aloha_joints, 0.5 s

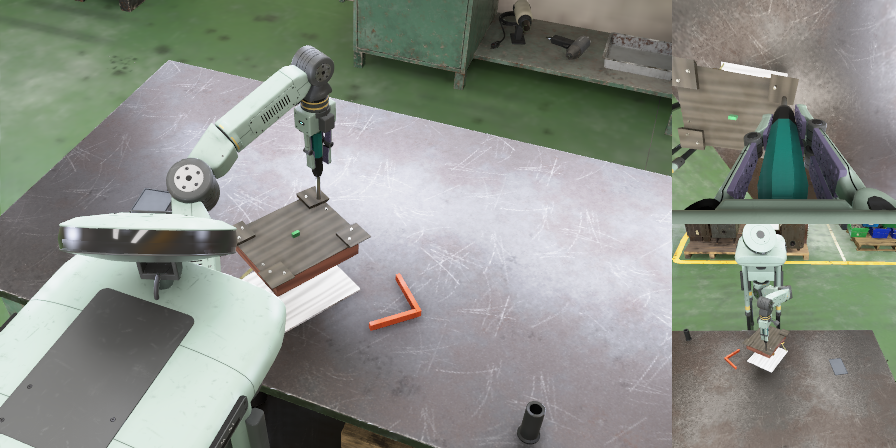R joints -38 116 81 61 70 109 -97, 809 41 323, 0 -1 -100, 93 -37 0, 27. Torso joints 617. Base. Camera -470 -560 1448, 67 29 -69, 39 -92 -1
[-0.671, 2.027, 1.421, 1.070, 1.217, 1.908, -1.685, 0.22, 0.617, 0.000, 0.000, 0.000]

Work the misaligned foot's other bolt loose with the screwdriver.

[-0.661, 2.034, 1.421, 1.049, 1.214, 1.922, -1.669, 0.00, 0.616, 0.000, 0.000, 0.000]
